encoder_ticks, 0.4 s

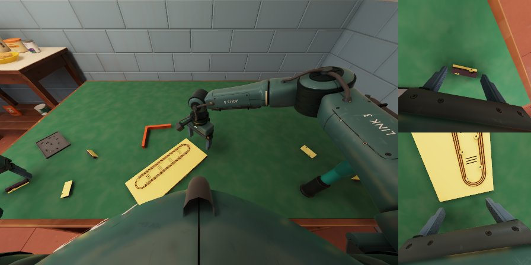R joints 91 9 -111 79 -85 70 -67, 481 -2 50, 0 0 -100, 70 71 0, 95. L joints 67 90 -95 63 -77 66 -167, 299 691 25, 0 0 -100, -67 74 0, 78. Torso joints 348. Base. Head 0 48. Camera 108 0 514, 67 0 -74, 0 -100 0
3085,2147,781,2944,1085,2839,1288,95,2812,3070,970,2769,1171,2794,150,78,348,0,0,2048,2047,2593

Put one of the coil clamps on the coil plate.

3085,2147,780,2945,1084,2839,1290,95,2799,3061,962,2761,1183,2775,145,78,348,0,0,2048,2046,2592
